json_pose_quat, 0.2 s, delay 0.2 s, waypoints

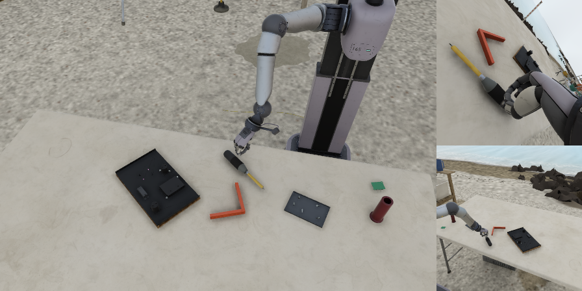R 528 -402 71, -1 1 -100, 77 -64 -1, 0, tips 15 35 90, 16 44 91, 5 37 57, -9 35 51. Base. Camera 1398 -297 1125, -64 -15 -76, -22 98 -1
{"arm": {"position": [0.528, -0.402, 0.071], "rotation": [0.004, -0.905, -0.426, 0.002], "gripper": 0.000, "thumb": [0.015, 0.035, 0.090], "index": [0.016, 0.044, 0.091], "middle": [0.005, 0.037, 0.057], "ring": [-0.009, 0.035, 0.051]}, "base": [0.000, 0.000, 0.000]}

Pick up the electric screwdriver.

{"arm": {"position": [0.545, -0.420, 0.074], "rotation": [0.002, -0.904, -0.427, 0.001], "middle": [0.005, 0.037, 0.058]}, "base": [-0.001, 0.000, 0.000]}
